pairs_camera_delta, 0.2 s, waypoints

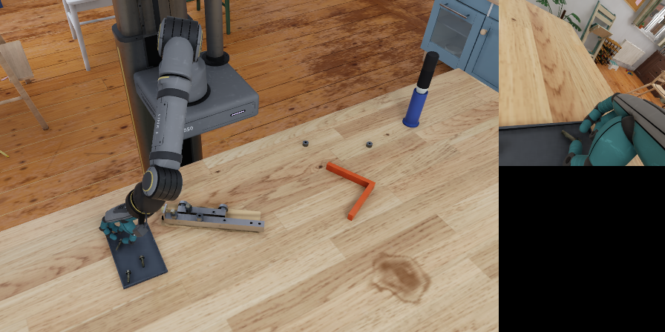R -286 167 1018, -7 81 58, -94 -25 23, 6, tips 15 26 90, 15 53 92, 6 37 62. Base. Camera 846, 1 -72 -70

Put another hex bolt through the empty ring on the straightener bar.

position x=-1 y=+6 z=+3 thumb thumb_x=+0 thumb_y=+0 thumb_z=+0 index index_x=+0 index_y=+0 index_z=+0 middle middle_x=+0 middle_y=+0 middle_z=+0
